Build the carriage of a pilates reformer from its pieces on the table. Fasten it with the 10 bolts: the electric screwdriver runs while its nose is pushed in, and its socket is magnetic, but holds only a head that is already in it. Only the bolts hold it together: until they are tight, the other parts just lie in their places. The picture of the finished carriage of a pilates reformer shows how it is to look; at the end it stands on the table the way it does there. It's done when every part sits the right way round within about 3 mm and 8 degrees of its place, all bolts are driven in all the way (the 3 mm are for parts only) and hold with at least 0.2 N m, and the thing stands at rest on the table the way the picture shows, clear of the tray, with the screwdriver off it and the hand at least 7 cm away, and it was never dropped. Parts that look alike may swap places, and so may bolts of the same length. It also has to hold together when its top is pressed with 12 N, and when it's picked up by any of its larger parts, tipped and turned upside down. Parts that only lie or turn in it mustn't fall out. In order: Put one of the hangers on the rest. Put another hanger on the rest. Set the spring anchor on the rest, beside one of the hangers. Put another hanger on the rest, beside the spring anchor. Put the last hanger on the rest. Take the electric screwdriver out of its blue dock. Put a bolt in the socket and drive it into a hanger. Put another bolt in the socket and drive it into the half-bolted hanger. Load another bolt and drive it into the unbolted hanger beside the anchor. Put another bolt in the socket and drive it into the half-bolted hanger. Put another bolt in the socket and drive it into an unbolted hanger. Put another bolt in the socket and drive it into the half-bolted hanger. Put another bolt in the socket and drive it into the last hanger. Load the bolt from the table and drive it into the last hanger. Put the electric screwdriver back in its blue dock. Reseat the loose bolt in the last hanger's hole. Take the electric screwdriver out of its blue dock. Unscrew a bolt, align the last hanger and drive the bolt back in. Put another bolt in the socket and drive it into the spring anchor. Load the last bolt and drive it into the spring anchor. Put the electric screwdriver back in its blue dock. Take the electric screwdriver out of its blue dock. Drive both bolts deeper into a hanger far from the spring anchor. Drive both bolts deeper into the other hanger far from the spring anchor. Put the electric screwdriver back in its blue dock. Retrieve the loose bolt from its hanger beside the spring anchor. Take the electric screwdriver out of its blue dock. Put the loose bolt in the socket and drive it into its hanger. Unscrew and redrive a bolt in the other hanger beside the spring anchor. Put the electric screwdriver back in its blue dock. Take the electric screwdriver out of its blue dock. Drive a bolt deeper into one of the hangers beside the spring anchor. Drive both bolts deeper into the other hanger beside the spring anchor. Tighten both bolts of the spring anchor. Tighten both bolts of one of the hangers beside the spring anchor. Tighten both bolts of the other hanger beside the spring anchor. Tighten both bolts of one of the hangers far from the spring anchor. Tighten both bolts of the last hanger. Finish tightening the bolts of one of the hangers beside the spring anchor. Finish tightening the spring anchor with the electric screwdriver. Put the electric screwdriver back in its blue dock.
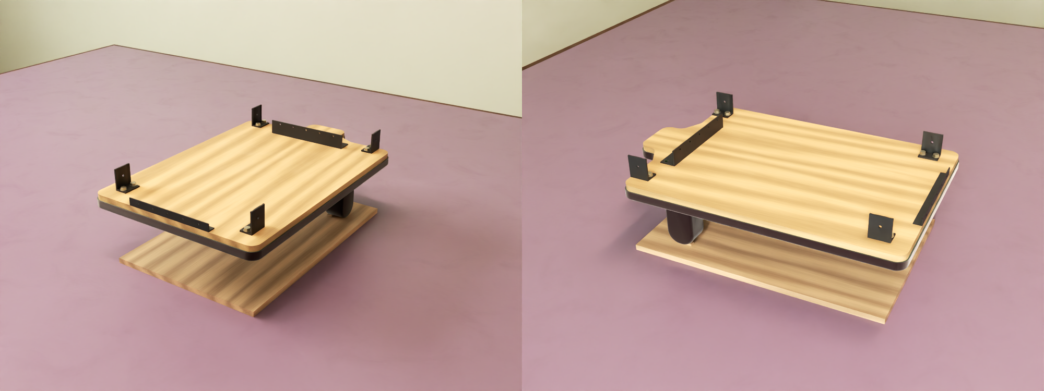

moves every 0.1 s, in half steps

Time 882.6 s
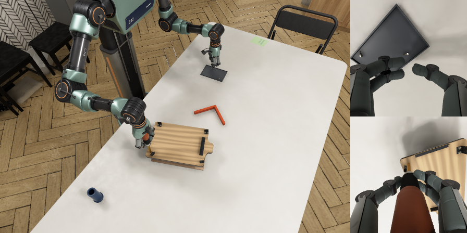C556 R458723369503600500545499589019t500482645i512516646m488518646e386677404 L547762525501600500469500595011t500514630i512486631m488486631e480711566

R500490503
R498490504
R500488503
R498488501
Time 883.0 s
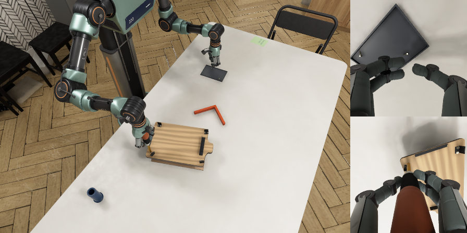C556 R458722369502600500545499589019t500482645i512516646m488518646e386676403 L547762525501600500469500595011t500514630i512486631m488486631e480711566

R498490501
R498490504
R499488506
hold
